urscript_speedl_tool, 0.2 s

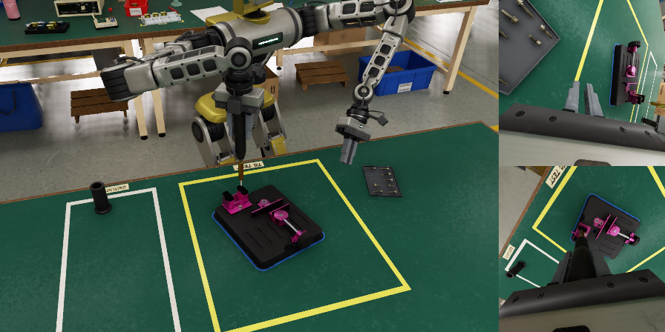R -24 582 925, 0 100 0, 95 0 -31, 34. L 293 763 1055, -26 75 -61, -78 -54 -33, 12. Base. Camera 841, 0 60 80, 100 0 0

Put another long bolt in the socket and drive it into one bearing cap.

speedl(in_tool([-0.038, -0.030, 0.029, 0.00, 0.00, 0.00]), a=5) # right
rq_move(199) # right
speedl(in_tool([0.036, -0.044, -0.011, 0.29, -0.13, -0.43]), a=5) # left
rq_move(228) # left
set_base([0.000, 0.000, 0.00])
